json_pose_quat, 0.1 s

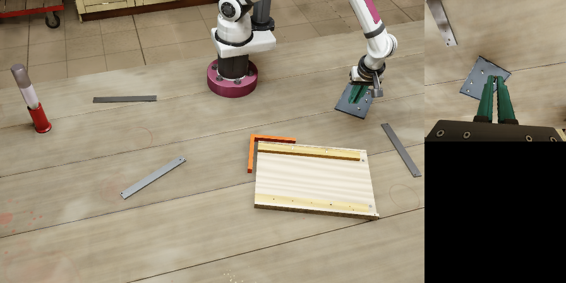R 250 310 822, -24 8 -97, -31 -95 0, 6. Camera 1045 -352 1668, -65 18 -74, 26 97 0
{"arm": {"position": [0.250, 0.310, 0.822], "rotation": [0.021, -0.980, 0.154, 0.126], "gripper": 0.006}}

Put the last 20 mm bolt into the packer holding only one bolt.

{"arm": {"position": [0.281, 0.278, 0.823], "rotation": [0.005, -0.981, 0.192, 0.038], "gripper": 0.004}}
